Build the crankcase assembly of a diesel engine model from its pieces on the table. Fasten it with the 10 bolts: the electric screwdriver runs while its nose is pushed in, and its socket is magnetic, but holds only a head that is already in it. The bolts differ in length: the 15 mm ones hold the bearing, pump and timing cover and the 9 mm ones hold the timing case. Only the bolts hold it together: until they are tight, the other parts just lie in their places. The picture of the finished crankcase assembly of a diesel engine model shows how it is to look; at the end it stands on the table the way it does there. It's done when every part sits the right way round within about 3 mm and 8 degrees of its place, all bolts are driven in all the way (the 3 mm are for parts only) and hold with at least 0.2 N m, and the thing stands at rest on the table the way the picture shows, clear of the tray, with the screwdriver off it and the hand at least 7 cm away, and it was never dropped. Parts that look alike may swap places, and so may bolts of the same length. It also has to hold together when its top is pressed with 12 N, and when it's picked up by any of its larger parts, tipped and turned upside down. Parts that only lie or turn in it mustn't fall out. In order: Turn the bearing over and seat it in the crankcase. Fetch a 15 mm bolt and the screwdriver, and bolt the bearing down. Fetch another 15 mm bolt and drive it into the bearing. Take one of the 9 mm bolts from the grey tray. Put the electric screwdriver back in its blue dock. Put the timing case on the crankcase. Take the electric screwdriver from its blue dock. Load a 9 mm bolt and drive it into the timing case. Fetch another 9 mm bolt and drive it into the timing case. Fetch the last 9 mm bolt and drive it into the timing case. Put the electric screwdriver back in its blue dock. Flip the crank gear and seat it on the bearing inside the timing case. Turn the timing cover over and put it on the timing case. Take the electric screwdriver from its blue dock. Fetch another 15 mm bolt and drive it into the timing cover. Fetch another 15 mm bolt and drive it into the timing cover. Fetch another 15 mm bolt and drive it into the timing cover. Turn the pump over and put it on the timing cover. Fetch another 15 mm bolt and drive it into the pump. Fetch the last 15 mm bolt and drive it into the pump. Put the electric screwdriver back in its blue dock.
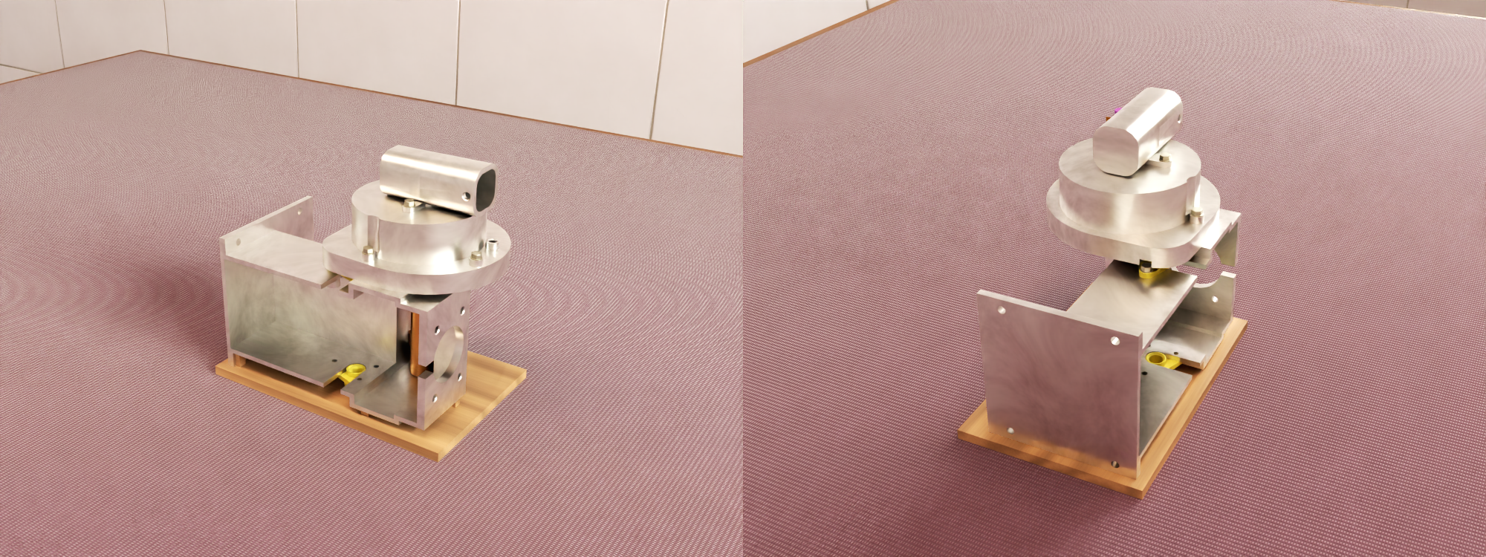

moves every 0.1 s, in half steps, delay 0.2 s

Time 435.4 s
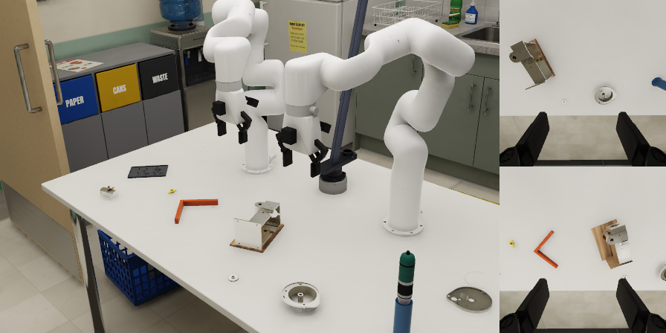C525 R478668662500600500569500427089e493599768 L526664593500600500569500427089e623600638

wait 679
R498500501500500500460
R497502503500504500460
R489510509500510500460
R474524522500526500460
R456538535500542500460
R442550550500554500460
R433560558500564500463
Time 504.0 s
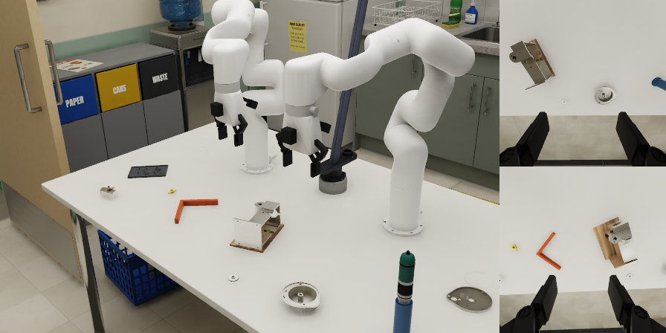C525 R475671666500600500559500419061e494599771 L526664593500600500569500427089e623600638

R432562559500568500500
R432562559500566500500
R430560560500566500500
R429562561498568501500
R429562561498568501500
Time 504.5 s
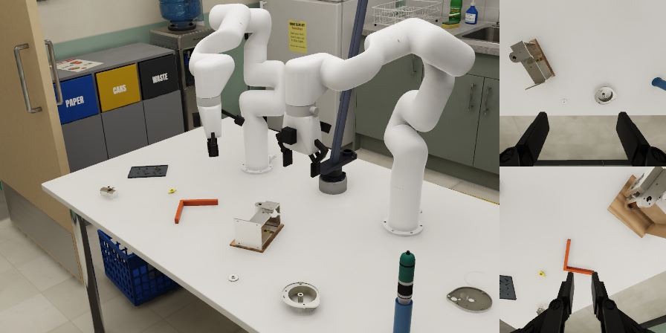C525 R456688682501600500499500400020e496600777 L526664593500600500569500427089e623600638

R432562559500566500500
R430562560500568500500
R432562562501566502500
R429562561501568502500
R430562560501566502500
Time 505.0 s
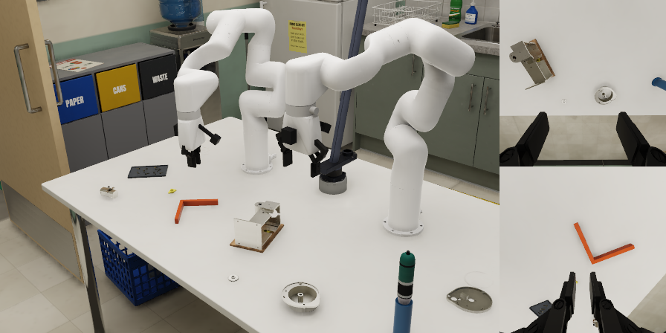C525 R440703696501600500446500416020e497599774 L526664593500600500569500427089e623600638

R430562560500568503500
R435562556498564501500
R444558548498554501500
R456552535500542503500
R473544521501526502500
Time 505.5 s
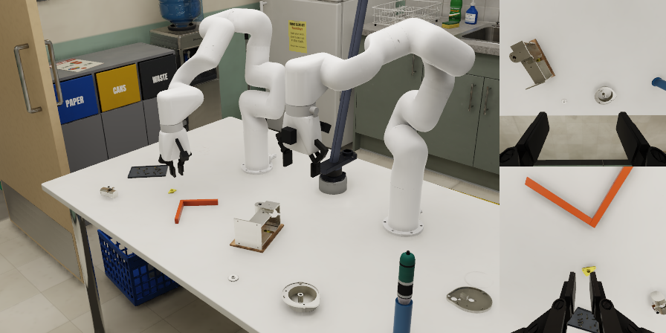C525 R422719712501600500408501461020e490598763 L526664593500600500569500427089e623600638

R488532508501510502500
R494518502
R500510500
R500502497498500501500
hold
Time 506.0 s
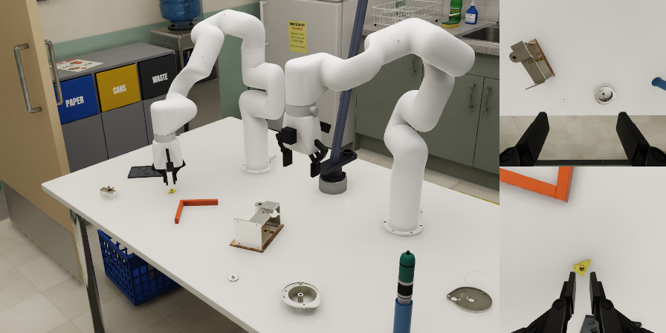C525 R417728716500600500403500477020e485599756 L526664593500600500569500427089e623600638

hold
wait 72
R500502500
R500506500
R501514502
R501520502
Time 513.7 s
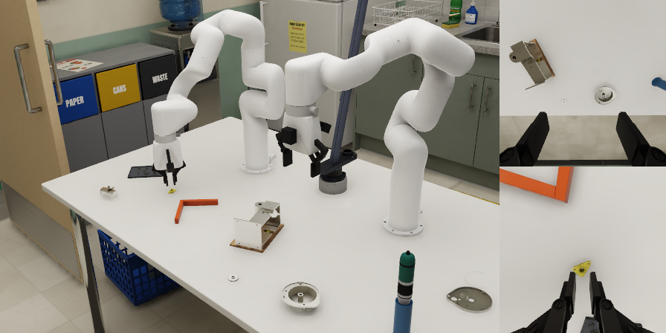C525 R417728716500600500403500477020e485599756 L526664593500600500569500427089e623600638

R501524502
R500524500
R501520502
R500512500
hold
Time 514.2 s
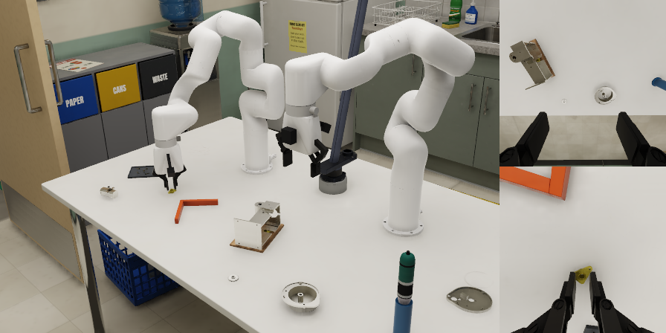C525 R417734716500600500403500477020e482600751 L526664593500600500569500427089e623600638

R500504500
hold
hold
hold
hold
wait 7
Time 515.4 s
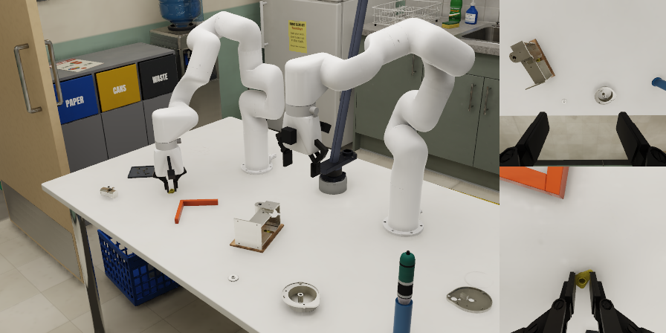C525 R417734716500600500403500477020e481600751 L526664593500600500569500427089e623600638

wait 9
R500502500500500500490
R500502500500500500490
R500502500500500500490
R500502500500500500492
R498502501500500500494
R498502501500500500494
R498502501500500500494
hold
hold
